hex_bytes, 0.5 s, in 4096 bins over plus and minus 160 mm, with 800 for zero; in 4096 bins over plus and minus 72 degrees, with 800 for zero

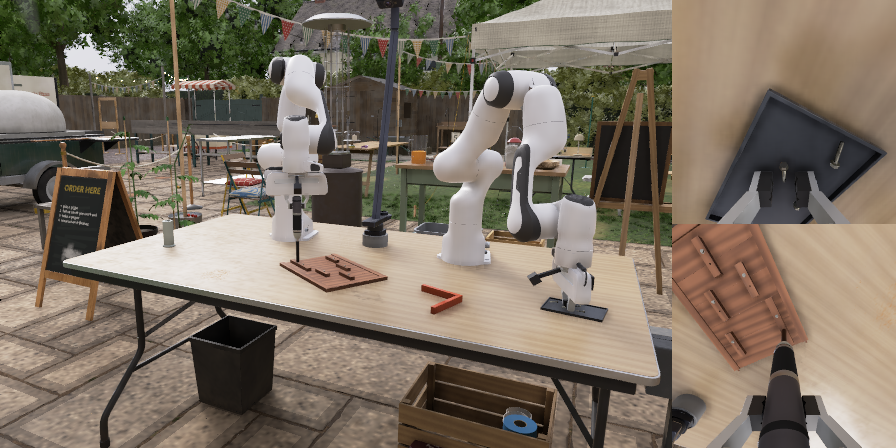R -128 297 1649, 0 100 -1, -99 0 -11, 30. L 616 494 1275, 0 100 0, 12 0 99, 18. Camera 511, 0 21 98, 100 0 0

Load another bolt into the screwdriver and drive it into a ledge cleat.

800800800800800800FFF8038008007FE7E0800FFF
